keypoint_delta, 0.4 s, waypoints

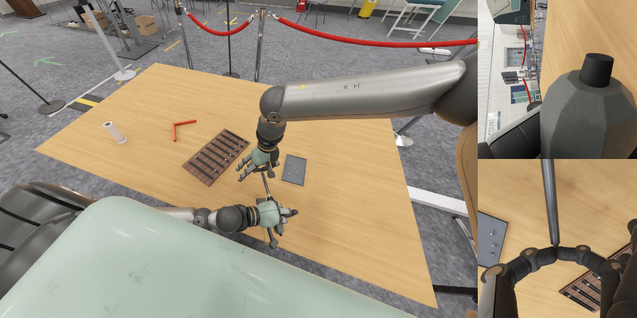R 86 530 315, 0 100 -1, -98 0 -18, 0, tips 0 -9 129, 23 86 141, 0 6 131, -23 87 141. L 190 550 165, 94 29 17, -29 96 -3, 0, tips 0 4 140, 23 33 49, 0 18 74, -23 33 49. Base. Head 20 55. Camera 636, 0 82 57, 100 0 0

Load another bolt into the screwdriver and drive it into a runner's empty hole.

R500501499501499499501500499t500503498i500499501m500497499r500500500 L495511502515436502505434500t500493498i496455471m505473445r505453471 B500500500
